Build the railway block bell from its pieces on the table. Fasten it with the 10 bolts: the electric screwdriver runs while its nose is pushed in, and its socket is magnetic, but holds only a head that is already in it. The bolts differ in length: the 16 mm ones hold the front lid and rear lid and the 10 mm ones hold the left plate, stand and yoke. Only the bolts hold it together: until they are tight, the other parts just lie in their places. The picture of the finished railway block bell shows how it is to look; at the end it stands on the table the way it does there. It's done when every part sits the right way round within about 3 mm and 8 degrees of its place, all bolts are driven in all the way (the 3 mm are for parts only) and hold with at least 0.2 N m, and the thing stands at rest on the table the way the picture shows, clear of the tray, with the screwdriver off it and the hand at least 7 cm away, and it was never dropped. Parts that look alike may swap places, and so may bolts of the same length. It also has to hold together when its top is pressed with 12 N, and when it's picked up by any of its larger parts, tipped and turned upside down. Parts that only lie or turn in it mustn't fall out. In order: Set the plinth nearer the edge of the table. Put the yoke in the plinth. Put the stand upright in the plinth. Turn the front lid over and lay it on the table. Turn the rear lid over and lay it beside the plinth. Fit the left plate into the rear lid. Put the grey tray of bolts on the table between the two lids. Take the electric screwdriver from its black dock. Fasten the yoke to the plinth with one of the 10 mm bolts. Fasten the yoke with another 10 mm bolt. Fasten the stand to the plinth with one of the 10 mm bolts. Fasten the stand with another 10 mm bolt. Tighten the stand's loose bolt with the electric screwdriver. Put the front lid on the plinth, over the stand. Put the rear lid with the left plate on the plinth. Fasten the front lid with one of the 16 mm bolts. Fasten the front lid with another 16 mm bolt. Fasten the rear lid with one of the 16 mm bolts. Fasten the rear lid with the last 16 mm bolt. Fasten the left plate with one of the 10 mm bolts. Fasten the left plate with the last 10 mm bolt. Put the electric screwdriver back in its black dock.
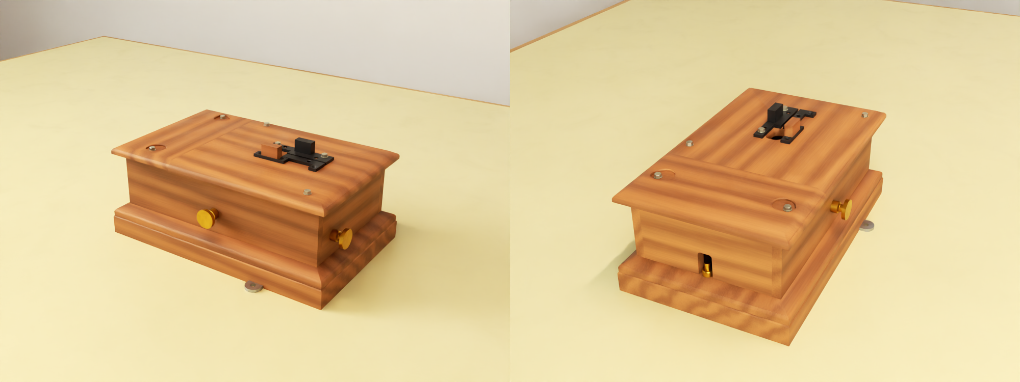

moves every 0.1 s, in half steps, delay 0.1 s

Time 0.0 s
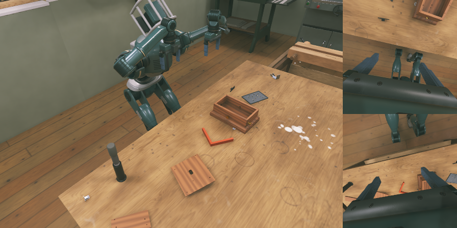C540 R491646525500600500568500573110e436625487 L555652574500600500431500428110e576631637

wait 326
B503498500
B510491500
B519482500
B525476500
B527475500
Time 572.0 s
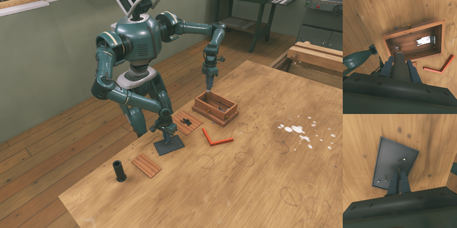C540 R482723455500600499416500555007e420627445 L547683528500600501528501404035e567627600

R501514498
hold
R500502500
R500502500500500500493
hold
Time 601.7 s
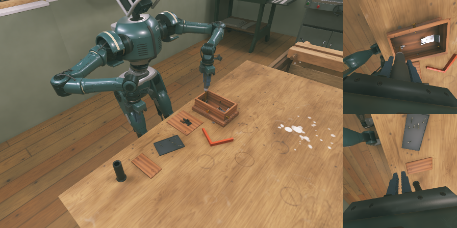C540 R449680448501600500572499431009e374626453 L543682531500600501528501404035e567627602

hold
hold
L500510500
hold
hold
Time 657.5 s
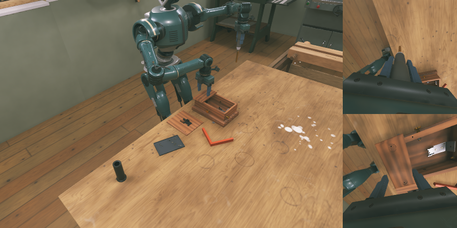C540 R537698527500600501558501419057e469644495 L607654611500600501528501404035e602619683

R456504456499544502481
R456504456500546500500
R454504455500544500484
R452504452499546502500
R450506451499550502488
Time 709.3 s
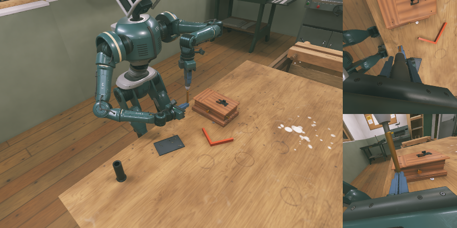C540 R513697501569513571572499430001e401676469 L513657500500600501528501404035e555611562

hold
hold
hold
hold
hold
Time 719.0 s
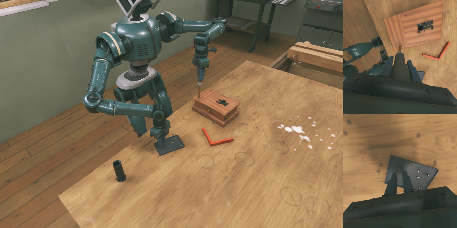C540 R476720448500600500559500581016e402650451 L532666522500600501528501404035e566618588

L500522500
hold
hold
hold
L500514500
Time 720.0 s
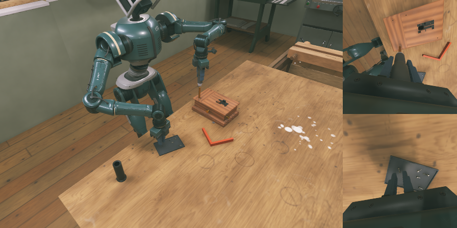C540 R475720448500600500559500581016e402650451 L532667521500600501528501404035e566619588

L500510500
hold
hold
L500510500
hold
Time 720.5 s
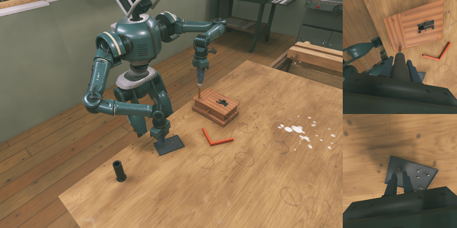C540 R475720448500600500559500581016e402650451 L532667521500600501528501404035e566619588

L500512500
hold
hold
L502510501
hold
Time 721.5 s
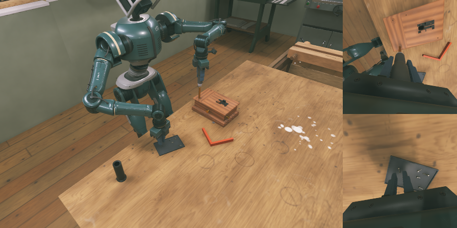C540 R475720448500600500559500581016e402650451 L532667522500600501528501404035e566619588

hold
L500510500
hold
hold
L500510500
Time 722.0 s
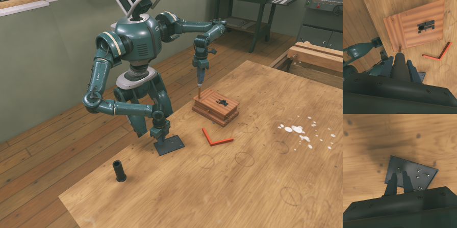C540 R475720448500600500559500581016e402650451 L532667521500600501528501404035e566619588

L500512500
hold
hold
hold
hold
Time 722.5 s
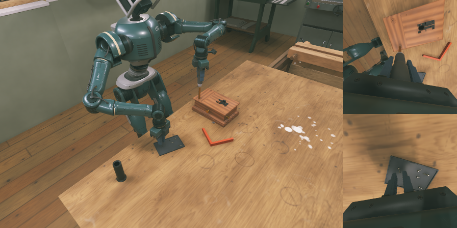C540 R475720448500600500559500581016e402650451 L532668521500600501528501404035e566619588

hold
hold
hold
hold
hold
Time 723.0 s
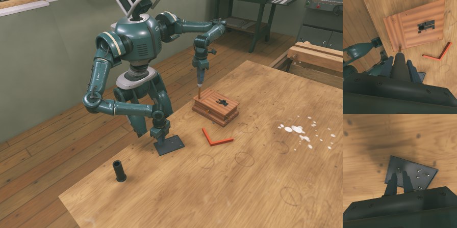C540 R475720448500600500559500581016e402650451 L532668521500600501528501404035e566619588

L500512500
hold
hold
hold
hold
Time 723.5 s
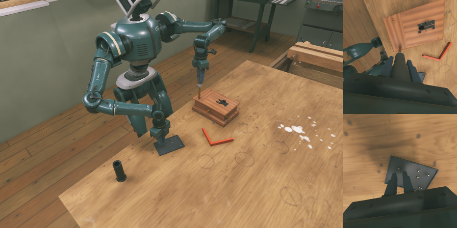C540 R475720448500600500559500581016e402650451 L532668521500600501528501404035e566619588

hold
hold
hold
hold
hold
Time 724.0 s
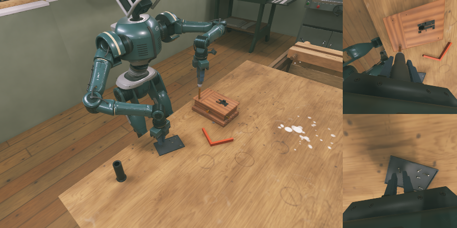C540 R475720448500600500559500581016e402650451 L532668521500600501528501404035e566619588

Le494580495
hold
L502512501
hold
hold
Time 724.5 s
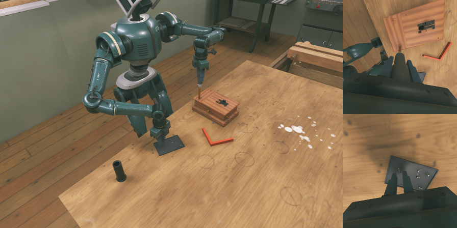C540 R475720448500600500559500581016e402650451 L532668522500600501528501404035e565629587

hold
L500512500
hold
hold
hold
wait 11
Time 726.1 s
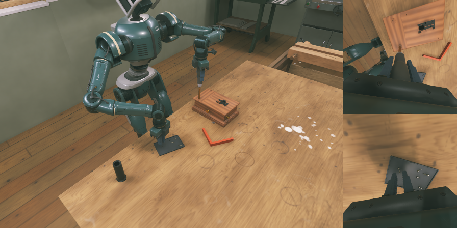C540 R475720448500600500559500581016e402650451 L532668522500600501528501404035e565629587

hold
hold
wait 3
R501502498500500500496
R503510499
R503518499500500500497
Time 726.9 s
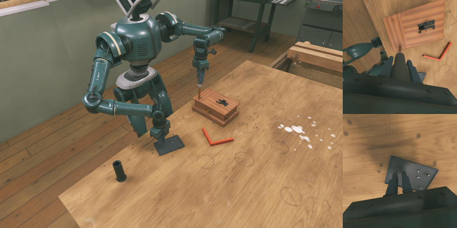C540 R475720448500600500559500581012e402650451 L532668522500600501528501404035e565629587

R503526499
R502528501
R500522500
R501514498
hold
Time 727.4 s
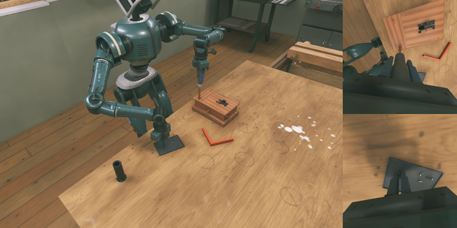C540 R476726448500600500559500581007e403652452 L532668522500600501528501404035e565629587

hold
R500502500500500500493
hold
hold
hold
hold
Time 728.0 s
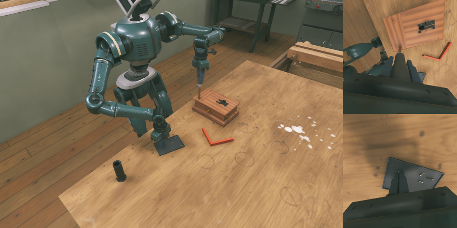C540 R476726448500600500559500581002e403653452 L532668522500600501528501404035e565629587

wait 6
R501498498 L500510500
R500488500 L500506500
R504472502503502499500 L500500500e503490503
R507458508505506498500e494480493 L500492500
R512456517511514494500 L500488500
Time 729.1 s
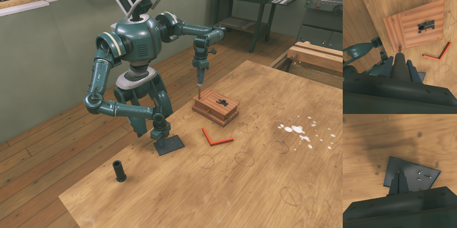C540 R476723448501600501560499580002e402652451 L532667522500600501528501404035e565628587

R519466531520524489500 L500484500
R528480541526536486500 L500472500e503476499
R537482550532542482500e490512507 L500462500e503458499
R540482553537546482500 L497458497e500456496
R540480553538548480500e483510512 L491458491e497458488
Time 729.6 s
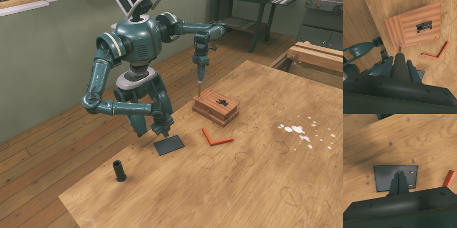C540 R483715458515597521578475557002e400651451 L532661521500600501528501404035e565622587

R539486555539546482500 L483466484e494460480
R538484552543542487500 L475472473e490464469
R539476550546540490500 L468474464
R538478552549538494500 L460480458
R537480554551536494500 L459482455
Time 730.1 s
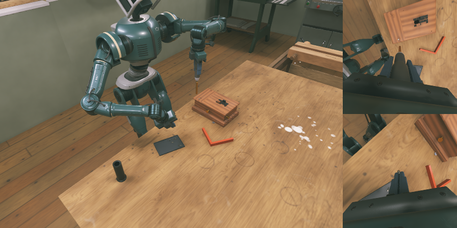C540 R493710472539580545588453508002e397656454 L526653515500600501528501404035e563612580

R538478552551536494500 L459484455
R536478551551536494500 L464486459
R536476551554532498500 L467486465
R536476551556526501500 L472488470
R536476551558520502500 L477492474
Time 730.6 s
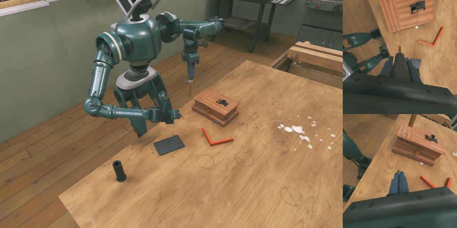C540 R502704486558553562581459459002e396663459 L516650504500600501528501404035e557609567

R534476551558518502500 L482500481
R531478547556516503500 L487508490
R528480541551514503500 L494514495
R525484533540512503500 L499512497
R520488524530510502500 L500506500
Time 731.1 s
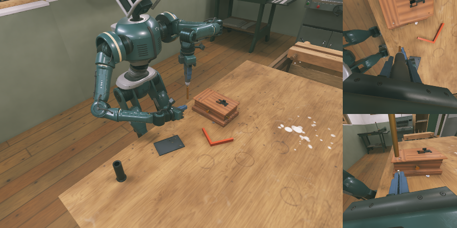C540 R511698498567521571574489434002e400674467 L513651501500600501528501404035e554609562

R512492517520506500500
R505496509511504500500
R501498503504502500500
R500498500
hold
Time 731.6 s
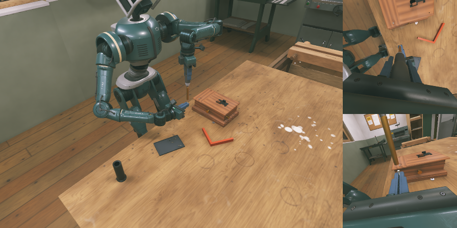C540 R513697501570512571571499430002e401677471 L513652501500600501528501404035e554610562

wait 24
L500500500
L498506499
L498514499
L498518499
L500516500
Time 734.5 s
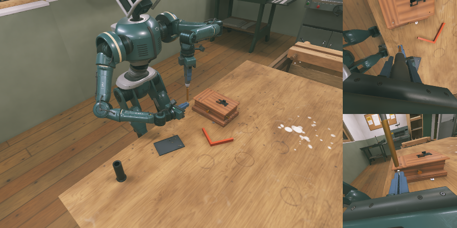C540 R513696501570512571571499430002e401677471 L513653500500600501528501404035e554611562

L500512500
L500508500
L500508500
L500508500
L500510500
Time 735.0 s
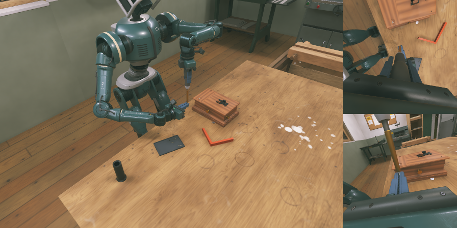C540 R513697501570513571571499430002e401677471 L513657500500600501528501404035e555613562

L500510500
hold
hold
hold
hold
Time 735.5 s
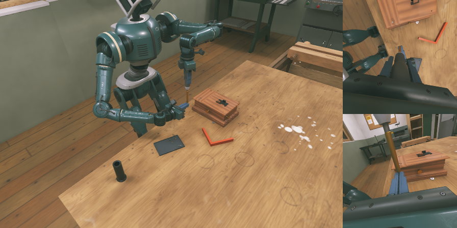C540 R513697501570513571571499430001e401677471 L513658500500600501528501404035e555613562

L499500502
L499498502
L500496500
L500496500
hold
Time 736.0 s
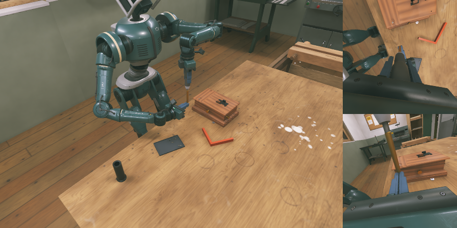C540 R513696501570512571571499430001e401677471 L513657500500600501528501404035e555613562

hold
hold
hold
hold
hold
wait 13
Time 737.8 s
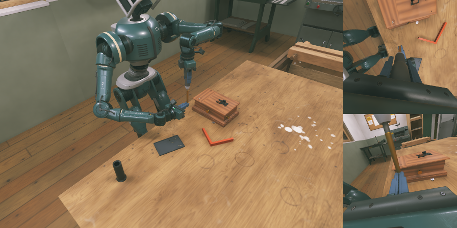C540 R513696501570512571571499430001e401677471 L513657500500600501528501404035e555613562

R500500500500500500514
R500500500500500500509 L500494500
L500492500
L500492500
hold
hold
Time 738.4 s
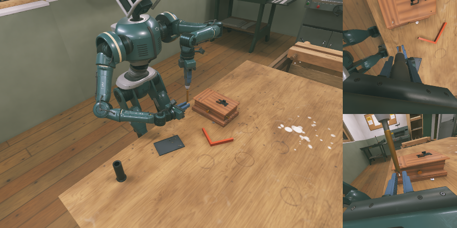C540 R513696501570512571571499430015e401677471 L513656500500600501528501404035e555612562

R498500499
R493498492 L506492507
R483498484499500502500 L517488516
R474502471494500508500 L532486530
R468508459490502517500 L544490544
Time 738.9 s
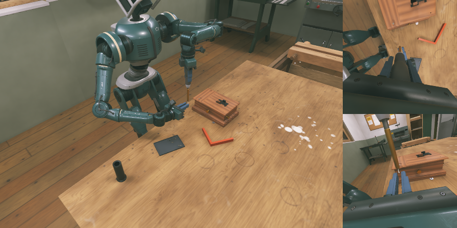C540 R511696499570513571571499430010e400677470 L514655502500600501528501404035e556612564

R471516452482504531505 L557494559
R476524452471506544500 L565500569
R478530451466506551500 L574502575e534504594
R477532450465506552500 L575504578
R476532447465508552500 L576506578
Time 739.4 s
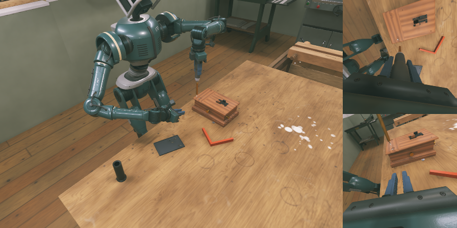C540 R504701488563546562568506427015e396662459 L530654517500600500528501404035e564613583

R473532444465510552500 L575506578
R474528442464512552500 L571502572
R473526444462514551500 L561504565
R473524444461514548500 L548512550
R471522443459514547500 L534520535
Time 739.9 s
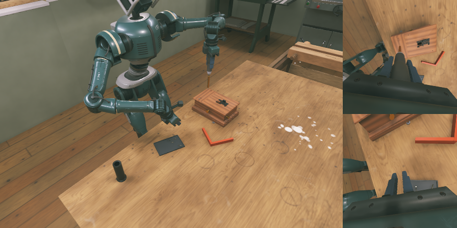C540 R497709473536587535556510418015e404650451 L548656537499600500528500404035e567615608

R473522448463514543500 L519522517
R477522454467512538500 L506518505
R482528468477508527500
R489536482485504518500
R495532491
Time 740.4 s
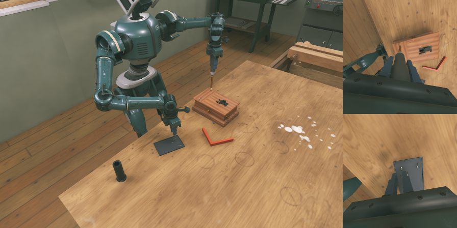C540 R491716460503600502544501410015e417648450 L553661542500600501528501404035e566618615

R499522497497500503500 L500498500
R500512500
R499506502500500500500
hold
hold
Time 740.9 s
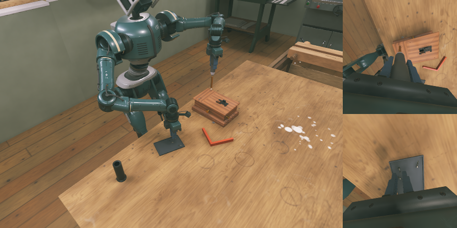C540 R491720459501600500544500410015e418649451 L553661542500600501528501404035e566618615

R500498500
hold
hold
R500500500
hold
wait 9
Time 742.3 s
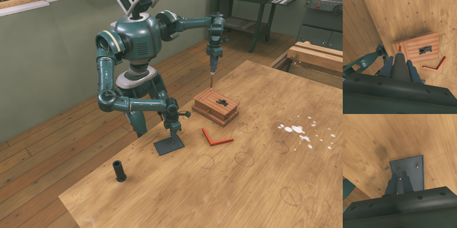C540 R491720459501600500544500410015e418649451 L553661542500600501528501404035e566618615

hold
hold
hold
hold
hold
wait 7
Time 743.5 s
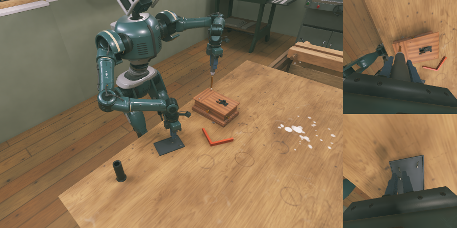C540 R491720459501600500544500410015e418649451 L553661542500600501528501404035e566618615

hold
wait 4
L499500502
L499506502
L497510501
L497510501
